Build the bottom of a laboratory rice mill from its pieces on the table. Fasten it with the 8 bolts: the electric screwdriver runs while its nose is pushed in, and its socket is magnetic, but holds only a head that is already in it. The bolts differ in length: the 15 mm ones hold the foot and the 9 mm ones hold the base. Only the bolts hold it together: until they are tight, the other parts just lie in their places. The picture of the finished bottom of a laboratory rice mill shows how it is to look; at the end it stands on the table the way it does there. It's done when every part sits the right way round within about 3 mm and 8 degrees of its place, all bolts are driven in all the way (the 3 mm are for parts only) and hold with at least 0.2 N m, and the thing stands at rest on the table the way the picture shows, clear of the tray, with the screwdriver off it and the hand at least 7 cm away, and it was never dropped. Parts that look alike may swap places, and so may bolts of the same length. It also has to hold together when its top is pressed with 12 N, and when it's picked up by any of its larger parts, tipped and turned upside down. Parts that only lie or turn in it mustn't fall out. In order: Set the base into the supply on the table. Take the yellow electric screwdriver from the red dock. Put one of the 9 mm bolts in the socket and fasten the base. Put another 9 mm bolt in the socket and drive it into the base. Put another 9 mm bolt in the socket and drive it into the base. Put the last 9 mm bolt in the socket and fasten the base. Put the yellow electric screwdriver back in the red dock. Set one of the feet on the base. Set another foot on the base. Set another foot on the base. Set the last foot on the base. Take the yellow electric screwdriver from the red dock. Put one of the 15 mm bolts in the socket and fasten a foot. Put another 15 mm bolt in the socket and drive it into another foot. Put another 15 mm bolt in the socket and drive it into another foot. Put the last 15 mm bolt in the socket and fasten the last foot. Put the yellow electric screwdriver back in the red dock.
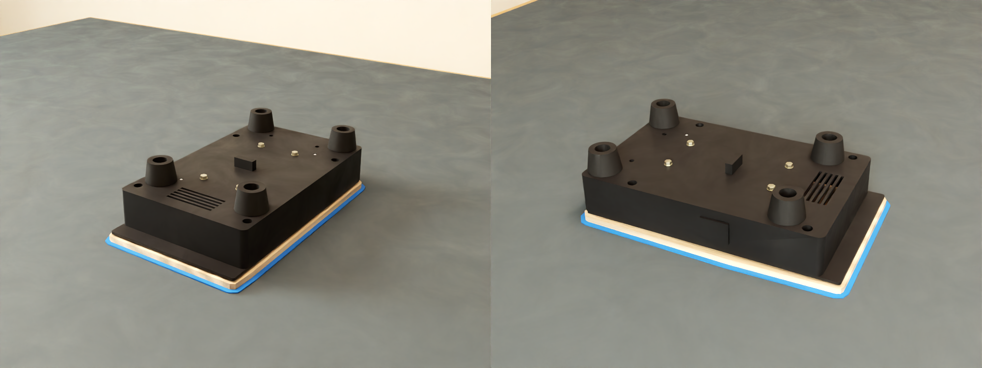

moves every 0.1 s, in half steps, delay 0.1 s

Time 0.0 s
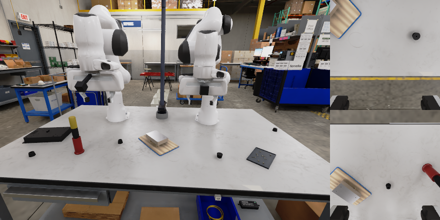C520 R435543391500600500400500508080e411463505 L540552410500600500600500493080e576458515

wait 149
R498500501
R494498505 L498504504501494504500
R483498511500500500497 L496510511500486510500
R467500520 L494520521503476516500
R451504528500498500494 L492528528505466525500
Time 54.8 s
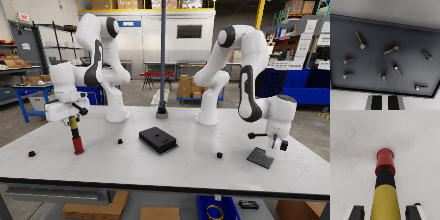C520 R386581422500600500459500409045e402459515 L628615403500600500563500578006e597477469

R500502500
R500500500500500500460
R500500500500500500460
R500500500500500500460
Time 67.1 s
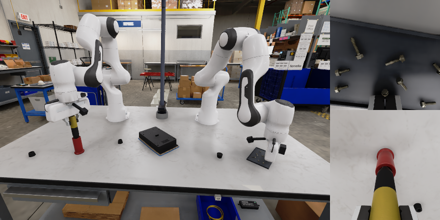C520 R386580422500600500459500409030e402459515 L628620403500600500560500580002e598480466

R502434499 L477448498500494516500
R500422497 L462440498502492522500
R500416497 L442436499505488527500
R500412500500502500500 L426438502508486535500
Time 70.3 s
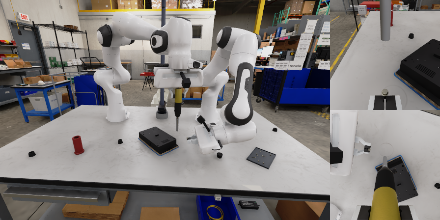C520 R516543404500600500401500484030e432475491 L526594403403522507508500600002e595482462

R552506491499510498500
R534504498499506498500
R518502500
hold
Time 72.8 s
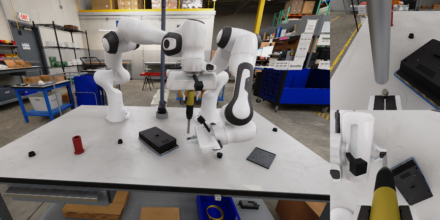C520 R526545403500600500400500490030e440483486 L526594403403522507508500600002e595482462

R495516504
R497518503
R497514500
R499510498
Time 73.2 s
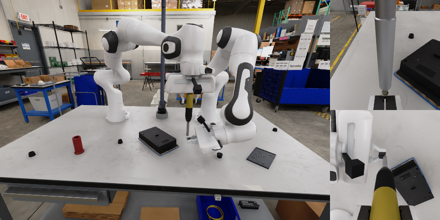C520 R525549403500600500400500490030e439482486 L526594403403522507508500600002e595482462

R500508497 L500498500
R502508499
hold
R500502503500498500500
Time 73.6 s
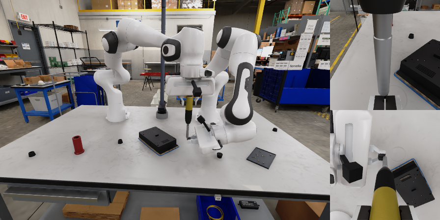C520 R525551403500600500400500490030e439483486 L526593403403522507508500600002e595482463

R500502503500468500500
R498502501500428500500
R500502500500406500500
R500500500500402500500
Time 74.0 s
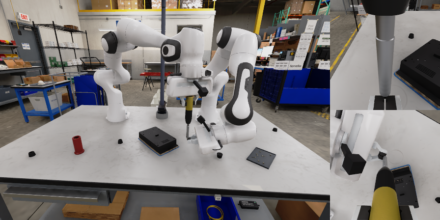C520 R525551403500600500410500457030e438483485 L526594403403522507508500600002e595482462

R501500502500402500500
R500500500500402500500
R500500500502404499500
R500500500502406499500
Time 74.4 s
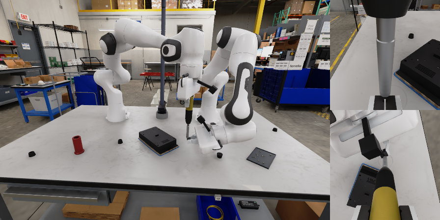C520 R525551403500600499462499407030e437483483 L526593403403522508508500600001e595482463

R500500500502436499500
R501500502
R501500502502528499500
R501500502502572499500
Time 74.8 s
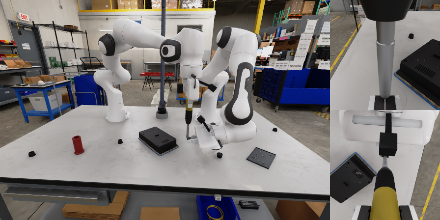C520 R525551403500600499496499400030e435484482 L526593403403522507508500600001e595482463

R501500502502594499500
R501500502502598499500
R501500502502598499500
R501500502502598499500
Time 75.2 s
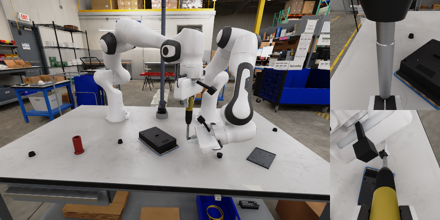C520 R526551403500600499434500425030e437483484 L526593403403522508508500600002e595482462

R501500502500598500500
R501502502500594500500
R500502500502564499500
R499502498502526499500
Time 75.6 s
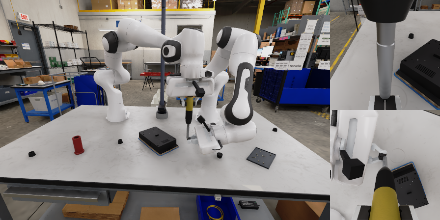C520 R526551404500600499401500485030e439482486 L526594403403522508508500600001e595482462

hold
R500502500
hold
hold
hold
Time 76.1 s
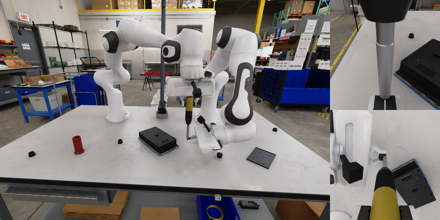C520 R526551403501600500400501490030e440482486 L526594403403522507508500600002e595482462

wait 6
L500500500500500500514
L500500500500500500507
hold
hold
hold
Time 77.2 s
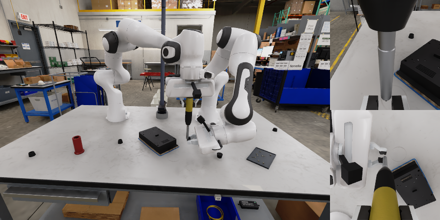C520 R525552403500600500400500490030e440483486 L525594403403522508508500600010e595482462

L500500500500500500497
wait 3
R502494499
R502492499
R498484501500500500500
R494474505
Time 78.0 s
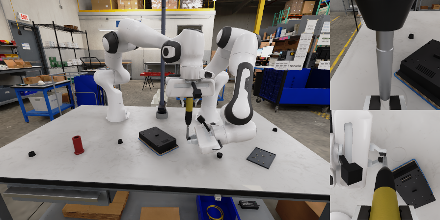C520 R526552403500600500400500490030e440483486 L526593403403522508508500600010e595482463

R482468515
R469472531 L501500502500500500504
R457478549 L506498501
R450480562 L511496501500502500500
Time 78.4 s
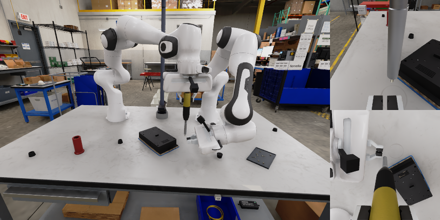C520 R522547407500600499400500490030e436478490 L526594403403522508508500600005e595482462

R444488573 L518494500500504500500
R442494577 L526490500500506500500
R437500578 L533486499500508500500
R437506578 L534486498500510500500
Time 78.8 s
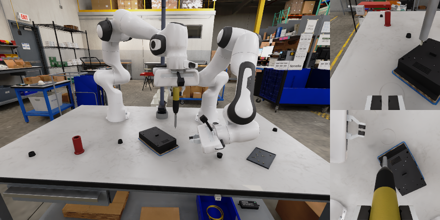C520 R511544421501600499401501490030e427466504 L529592403403522510510500599007e596482463

R439510580 L532486497500510500500
R441516580 L527488498500508500500
R444526580 L520492496
R447536577 L512496495500502500500
